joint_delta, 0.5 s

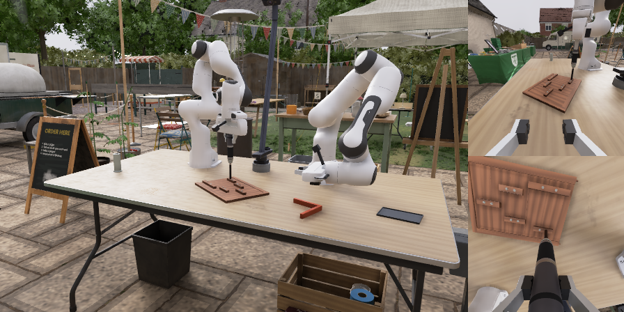R joints 18 -21 39 156 18 42 63, 289 -47 214, 2 0 -100, -38 -93 -1, 29. L joints -81 40 51 138 44 73 30, 449 351 148, 1 -100 -4, -100 -1 0, 40. Camera 1811 738 511, -87 -44 -21, -45 89 0

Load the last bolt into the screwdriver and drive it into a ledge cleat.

R445584552409402574581471
